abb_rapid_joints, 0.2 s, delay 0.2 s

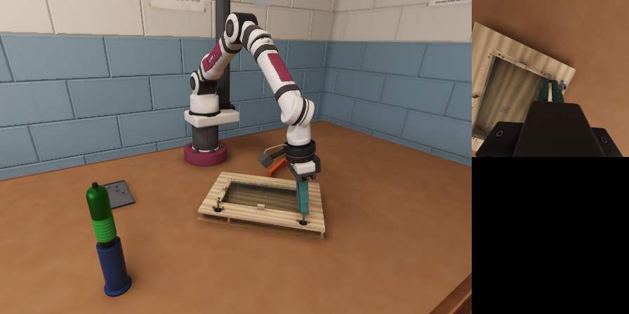R joints 1 51 80 -1 52 -89, 505 25 55, 9 15 -98, 91 -42 2, 6. Camera 873 -397 426, -78 48 -40, 52 86 2
MoveAbsJ [1.4,51.1,79.8,-1.0,52.2,-89.2], vmax, fine, tool0;
g_MoveTo 6.1;

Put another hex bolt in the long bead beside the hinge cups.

MoveAbsJ [1.4,51.4,79.8,-0.8,51.9,-89.2], vmax, fine, tool0;
g_MoveTo 0.1;
